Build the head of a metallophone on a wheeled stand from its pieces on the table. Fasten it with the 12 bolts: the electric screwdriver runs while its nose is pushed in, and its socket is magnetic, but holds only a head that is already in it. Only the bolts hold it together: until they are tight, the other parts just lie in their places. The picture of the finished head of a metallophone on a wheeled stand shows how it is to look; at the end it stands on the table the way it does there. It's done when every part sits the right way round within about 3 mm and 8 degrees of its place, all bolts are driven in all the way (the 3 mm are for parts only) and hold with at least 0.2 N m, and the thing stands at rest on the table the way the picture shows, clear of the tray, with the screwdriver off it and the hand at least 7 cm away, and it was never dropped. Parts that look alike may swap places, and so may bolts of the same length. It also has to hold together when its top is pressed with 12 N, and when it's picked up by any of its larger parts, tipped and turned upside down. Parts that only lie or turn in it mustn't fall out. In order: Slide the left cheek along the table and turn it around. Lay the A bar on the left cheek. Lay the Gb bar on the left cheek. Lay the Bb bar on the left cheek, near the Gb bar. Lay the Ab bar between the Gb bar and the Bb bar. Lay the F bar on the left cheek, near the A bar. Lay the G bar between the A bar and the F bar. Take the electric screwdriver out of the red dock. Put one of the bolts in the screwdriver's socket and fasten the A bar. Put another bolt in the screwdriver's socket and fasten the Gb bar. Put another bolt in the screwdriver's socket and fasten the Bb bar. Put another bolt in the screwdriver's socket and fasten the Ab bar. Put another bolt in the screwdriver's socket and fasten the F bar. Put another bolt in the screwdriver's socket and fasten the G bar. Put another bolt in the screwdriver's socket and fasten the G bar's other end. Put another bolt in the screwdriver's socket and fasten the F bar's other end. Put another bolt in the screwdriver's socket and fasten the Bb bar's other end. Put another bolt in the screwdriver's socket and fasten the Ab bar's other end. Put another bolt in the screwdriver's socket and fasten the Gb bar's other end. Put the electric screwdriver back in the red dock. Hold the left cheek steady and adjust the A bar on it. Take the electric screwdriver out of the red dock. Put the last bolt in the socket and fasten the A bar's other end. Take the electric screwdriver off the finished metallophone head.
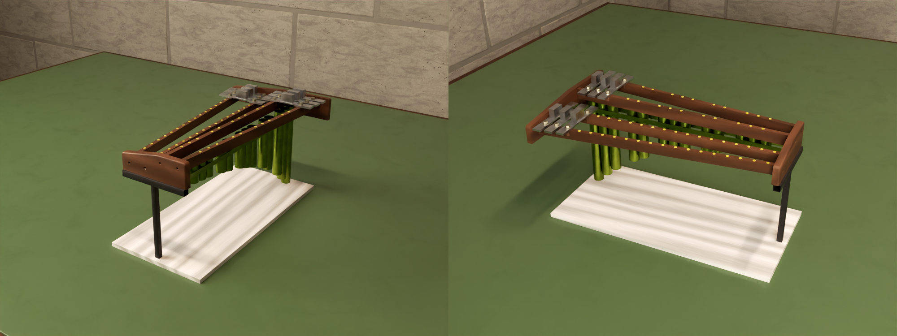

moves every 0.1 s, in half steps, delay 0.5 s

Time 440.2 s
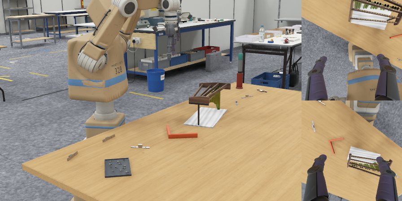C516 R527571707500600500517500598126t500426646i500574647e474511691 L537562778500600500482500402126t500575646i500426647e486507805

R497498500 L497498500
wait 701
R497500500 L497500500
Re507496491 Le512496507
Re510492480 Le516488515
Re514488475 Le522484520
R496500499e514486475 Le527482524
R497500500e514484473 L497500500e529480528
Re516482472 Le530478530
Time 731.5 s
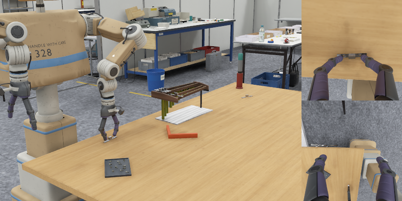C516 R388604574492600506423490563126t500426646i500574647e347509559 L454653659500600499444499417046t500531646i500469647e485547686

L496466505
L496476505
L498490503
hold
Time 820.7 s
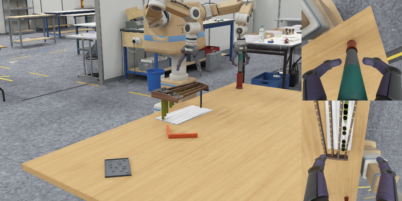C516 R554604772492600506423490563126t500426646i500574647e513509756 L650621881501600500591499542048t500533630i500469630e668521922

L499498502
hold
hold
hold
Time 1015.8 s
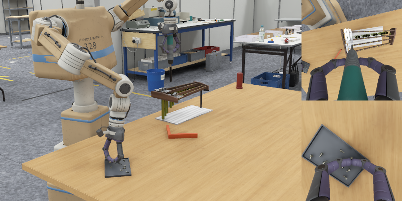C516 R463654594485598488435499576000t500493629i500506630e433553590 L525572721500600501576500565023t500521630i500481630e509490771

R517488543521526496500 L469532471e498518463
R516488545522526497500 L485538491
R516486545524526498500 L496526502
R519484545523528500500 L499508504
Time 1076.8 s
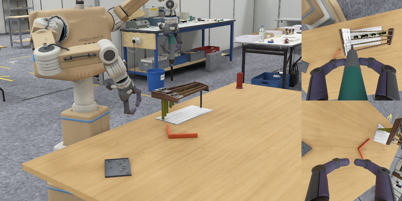C516 R484612618522587543534451580010t500487630i500513630e415546581 L529572725500600500576499565023t500522630i500481630e510491777

R481566453474478518500 Le498504493
R493586479475482519500
R500598497478484518500
R499606504482488519500
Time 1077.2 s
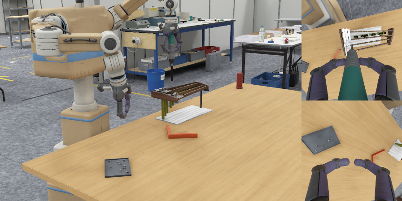C516 R476612601508595529519470593010t500487630i500513630e419533581 L529572725500600500576499565023t500522630i500481630e510490777

R499602504484490518500
R499588504486494515500
R499572504490496510500
R499550504494498505500 L496496502
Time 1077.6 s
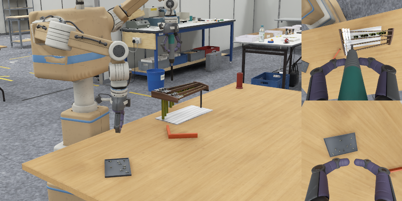C516 R472627591491599513508488599010t500487630i500513630e432536587 L529571725500600500576499565023t500522630i500481630e510490777

R499524504
hold
hold
hold
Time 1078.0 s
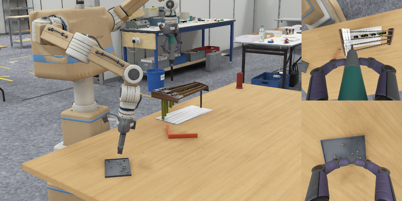C516 R472648591479598503502498600010t500487630i500513630e444549599 L529572725500600500576499565023t500522630i500481630e510490777

hold
hold
hold
hold
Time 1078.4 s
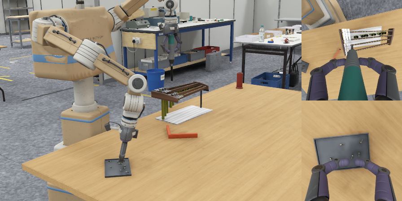C516 R473653591477597501502500600010t500487630i500513630e446552601 L529572725500600500576499565023t500522630i500481630e510490777

hold
hold
hold
hold
Lt500487494
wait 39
R496498502
R494508501500502500500
R492518501500506500500
R493520502
R498516503
R498510503
hold
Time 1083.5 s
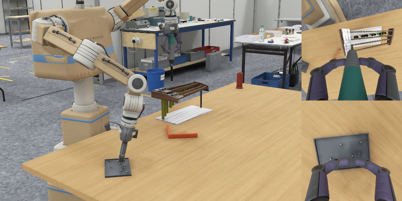C516 R473653591477597501502500600010t500487630i500513630e446552602 L529572725500600500576499565023t500522630i500481630e510490777

Rt500499501
Rt500503501i500497501
Rt500505501i500496501
Rt500504501
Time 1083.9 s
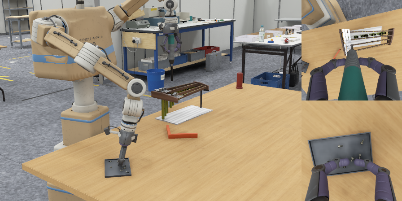C516 R472658591477597501505500600009t500487629i500513630e447556604 L529572725500600500576499565023t500522630i500481630e510490777

Rt500503501i500496501
Rt500503501i500496501
Ri500496501
Rt500499500i500499500
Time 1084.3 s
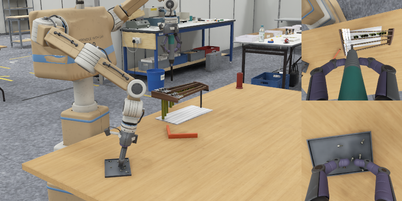C516 R472658591477597501504500600006t500489629i500512630e447556604 L529572725500600500576500565023t500522630i500481630e510490777

R494500501t500501498i500495497
Rt500504497i500492495
Rt500505497i500491495
hold
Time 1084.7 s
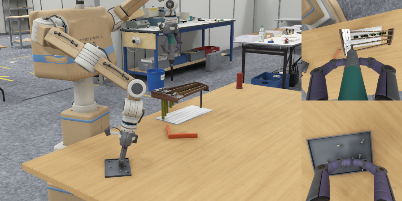C516 R472658591478597501504500600000t500493630i500507630e447556604 L529572725500600500576500565023t500522630i500481630e510490777

hold
hold
hold
hold
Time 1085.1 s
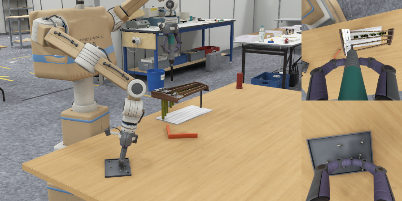C516 R472658591477597501504500600000t500493629i500507630e447556604 L529572725500600500576500565023t500522630i500481630e510490777

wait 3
R495494504 L494496498
R497474508503502500500 L481500482
R502454514506504499500 L465502463
R506454525511508499500 L451504449
R506468538517510498500 L444504442
R509478545519512495500 L441506436
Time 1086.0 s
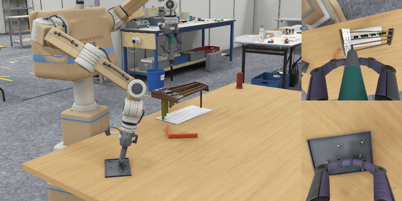C516 R472657592477597502504499600000t500493629i500506630e447556604 L528572725500600500576500565023t500522630i500481630e510490777

R510484546519514495500 L441508436
R510486546520514498500 L447518444
R512488547521514499500 L457528457e495514448
R512488547521516499500 L477536477
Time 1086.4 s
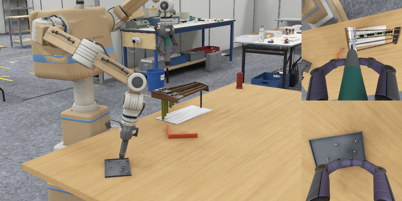C516 R474650596479597509509492599000t500493629i500506630e445551600 L520573715501600501576499565023t500522630i500481630e510491768

R513488548520516498500 L491534493t500487493
R512488547518516499500 L498520503
R510488546520516500500
R510488546522518502500 L498496503
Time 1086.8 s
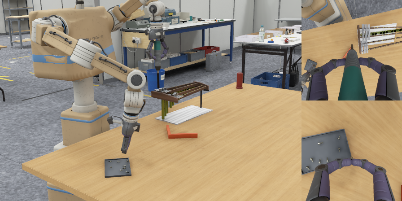C516 R477648606483595525519478596000t500493629i500506630e444551599 L509578703501600501576499565023t500522630i500481630e508493756

R512488547523518500500
R510488546522518502500
R510488543520518500500
R511488544520520503500
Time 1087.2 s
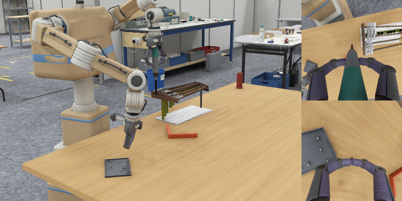C516 R481646616488590542531463588000t500493629i500506630e444553600 L508583702500600500576499565023t500522630i500481630e509496754

R513486545522520504500
R513486545522520504500
R510486546520520503500
R509486547520520503500
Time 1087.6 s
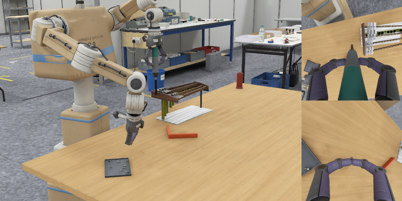C516 R483644625493583555541452578000t500493629i500506630e443556600 L508583701500600500576500565023t500522630i500481630e509496754

R509488547521520506500
R510490549522522507500
R512492547522522507500
R512490547522522507500
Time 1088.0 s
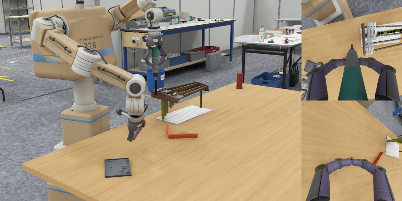C516 R487642634499574568553443563000t500493629i500506630e442560601 L508583701500600500576500565023t500522630i500481630e509496754

R510488549522522507500
R510488549522522507500
R510488546524522508500
R512488547524522508500
